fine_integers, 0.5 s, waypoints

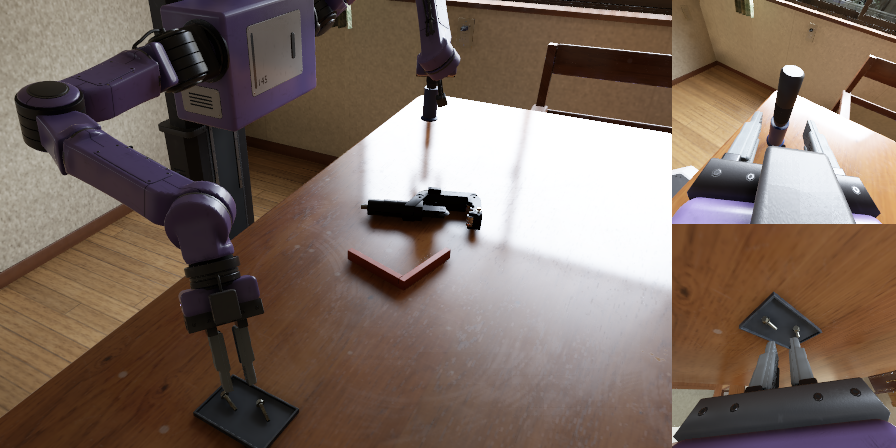R 510 -652 53, 43 -33 -84, 60 80 0, 19. L 362 371 153, -35 84 -40, 92 39 0, 59. Camera 880 -1028 600, -43 73 -53, 87 50 -1
51017,-65199,5320,8213,24576,-2442,1902,36236,37123,15347,-11423,-17243,-7478,5949

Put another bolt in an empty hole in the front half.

48176,-65481,4395,4383,25376,-1257,1902,36205,37132,15357,-11432,-17247,-7477,5949
